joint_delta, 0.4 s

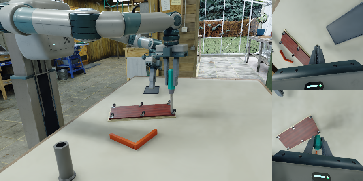R joints 83 13 -83 62 -100 91 -25, 748 -71 922, 1 -1 -100, 96 -28 1, 28. L joints 62 45 -75 100 86 -68 34, 596 163 825, 1 -43 -90, 25 87 -42, 2. Torso joints 713. Base. Camera 882 -897 1156, -33 89 -30, 94 33 -5

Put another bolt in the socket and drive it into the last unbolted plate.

R499498501493504502494472 L441416563399628610816498 B500500500
